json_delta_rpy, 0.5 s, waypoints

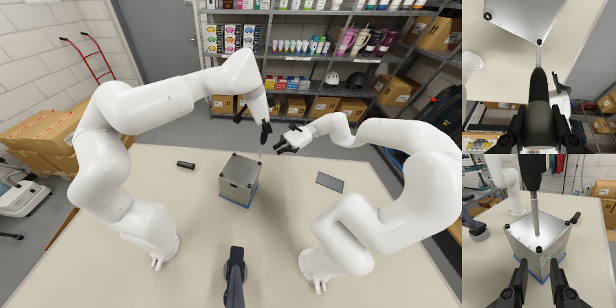R 486 -170 1032, -39 83 -39, 92 40 -5, 30. L 439 -76 1195, 7 -43 -90, 99 14 1, 34. Camera -81 9 1568, 68 8 -73, 11 -99 0

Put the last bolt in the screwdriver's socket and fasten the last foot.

{"right": {"position": {"x": 27.7, "y": -64.0, "z": 14.2}, "rotation": {"roll": -18.6, "pitch": -7.9, "yaw": -4.8}}, "left": {"position": {"x": 3.8, "y": -6.1, "z": -4.0}, "rotation": {"roll": -0.4, "pitch": -0.1, "yaw": 0.0}, "grip": 0.22}}
